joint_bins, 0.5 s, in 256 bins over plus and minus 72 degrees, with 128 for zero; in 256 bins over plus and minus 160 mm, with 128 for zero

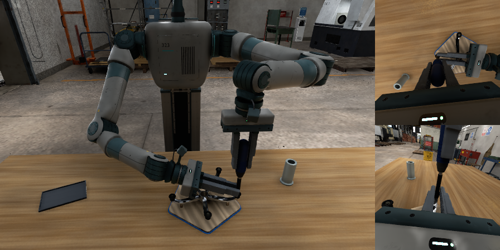R joints 43 14 -59 79 -77 33 -64, 648 175 78, 17 96 -23, 98 -18 0, 15. L joints 84 34 -80 92 -95 97 -122, 651 185 183, 0 0 -100, 0 -100 0, 31. Torso joints 687. Camera 1173 22 586, -89 1 -46, 2 100 -1

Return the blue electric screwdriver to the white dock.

128 128 128 128 128 128 128 31 128 128 128 128 128 128 128 30 128
